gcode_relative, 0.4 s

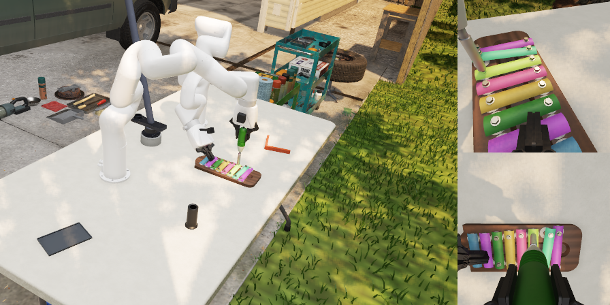R 455 45 184, 1 4 -100, 100 4 1, 36. L 331 -3 49, 78 -26 -56, -31 -95 1, 0. Camera 1058 -1475 1010, -35 80 -49, 88 46 12

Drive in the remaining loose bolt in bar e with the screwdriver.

T1 G91 G1 X0.0 Y0.2 Z-5.1 A-0.3 B-0.2 C0.0 S25.6
T2 G91 G1 X0.0 Y0.0 Z0.0 A0.0 B0.0 C0.0 S0.7
